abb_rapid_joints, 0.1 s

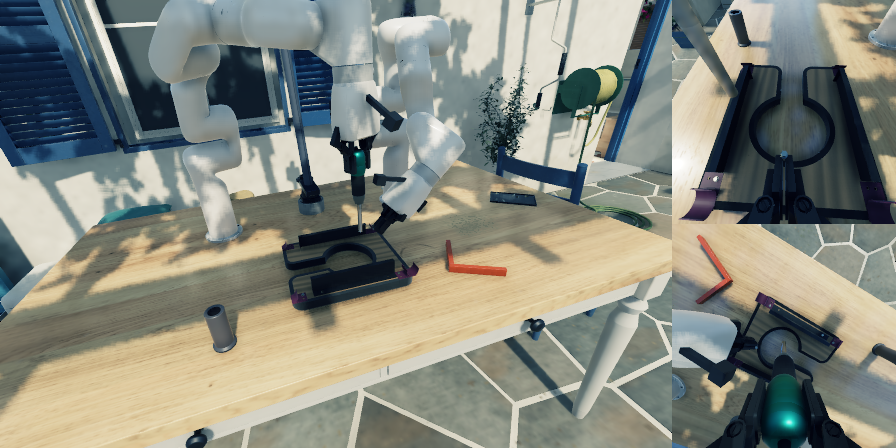R joints 21 16 24 85 -6 81 17, 478 28 312, 0 0 -100, 46 -89 0, 36. L joints 0 1 15 144 71 47 -132, 426 108 115, 1 -72 -70, -100 -1 -1, 2. Camera 1072 -183 487, -86 22 -46, 29 95 -8
T_ROB_R: MoveAbsJ [20.9,15.6,23.6,85.0,-6.3,80.7,17.4], vmax, fine, tool0;
T_ROB_R: g_MoveTo 36.2;
T_ROB_L: MoveAbsJ [-0.2,1.2,15.1,144.2,70.6,46.6,-131.6], vmax, fine, tool0;
T_ROB_L: g_MoveTo 1.9;

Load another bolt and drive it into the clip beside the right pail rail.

T_ROB_R: MoveAbsJ [25.9,21.1,25.2,76.5,-8.9,84.3,20.2], vmax, fine, tool0;
T_ROB_R: g_MoveTo 0.0;
T_ROB_L: MoveAbsJ [-6.1,5.2,9.6,141.8,69.7,57.4,-139.8], vmax, fine, tool0;
T_ROB_L: g_MoveTo 0.0;
